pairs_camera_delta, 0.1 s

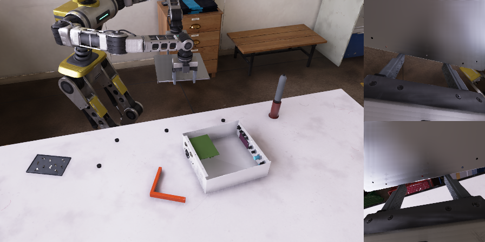R 12 -194 1485, -2 71 70, 99 -9 11, 84. L -29 -375 1700, 0 80 60, -99 9 -12, 84. Base. Camera 1710, 0 -76 -65

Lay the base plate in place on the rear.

R: position x=+0 y=-14 z=+13 rotation rx=+2.3 ry=-0.6 rz=-0.2 grip=+1 | L: position x=+1 y=+1 z=-9 rotation rx=-2.4 ry=+0.3 rz=-0.9
